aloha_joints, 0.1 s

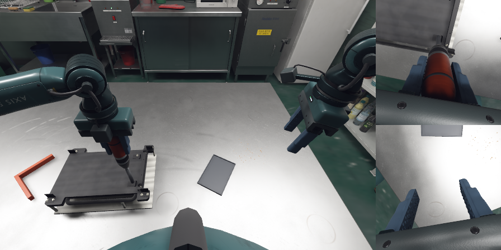R joints 77 65 -66 118 -85 94 -22, 402 -248 1053, 5 16 -99, 96 -26 0, 60. L joints 84 49 -83 116 -93 94 69, 404 180 1004, 1 0 -100, 3 -100 0, 34. Torso joints 440. Base. Head 0 44. Camera 112 0 1372, 72 0 -69, 0 -100 0
[1.460, 0.851, -1.449, 2.030, -1.622, 1.633, 1.205, 0.31, 1.346, 1.126, -1.158, 2.055, -1.489, 1.641, -0.380, 0.55, 0.440, 0.000, 0.000, 0.000, 0.001, 0.767]

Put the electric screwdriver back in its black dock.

[1.460, 0.848, -1.448, 2.022, -1.615, 1.637, 1.218, 0.22, 1.346, 1.126, -1.158, 2.056, -1.489, 1.641, -0.380, 0.55, 0.440, 0.000, 0.000, 0.000, 0.001, 0.766]
